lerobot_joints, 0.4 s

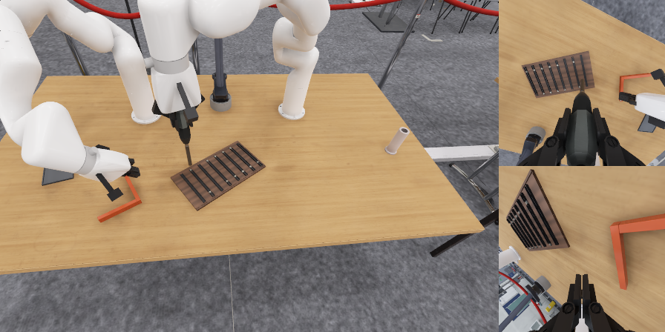R joints 110 -43 -111 118 -11 70 -6, 465 -296 861, -37 48 -80, 12 -83 -55, 2. L joints 31 30 25 65 -11 88 75, 472 -110 1074, -1 0 -100, 38 -92 -1, 30. Camera 1005 -18 1514, -63 11 -77, 11 99 6
{"right_j1.pos": 109.8, "right_j2.pos": -42.8, "right_j3.pos": -110.7, "right_j4.pos": 118.2, "right_j5.pos": -11.1, "right_j6.pos": 69.7, "right_j7.pos": -5.7, "right_grip.pos": 2, "left_j1.pos": 30.7, "left_j2.pos": 29.6, "left_j3.pos": 24.7, "left_j4.pos": 65.0, "left_j5.pos": -11.3, "left_j6.pos": 88.3, "left_j7.pos": 75.5, "left_grip.pos": 33}

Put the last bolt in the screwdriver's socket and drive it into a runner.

{"right_j1.pos": 121.1, "right_j2.pos": -45.5, "right_j3.pos": -116.7, "right_j4.pos": 111.5, "right_j5.pos": -6.1, "right_j6.pos": 73.6, "right_j7.pos": 11.1, "right_grip.pos": 0, "left_j1.pos": 30.7, "left_j2.pos": 29.6, "left_j3.pos": 24.7, "left_j4.pos": 64.8, "left_j5.pos": -11.3, "left_j6.pos": 88.5, "left_j7.pos": 75.5, "left_grip.pos": 0}
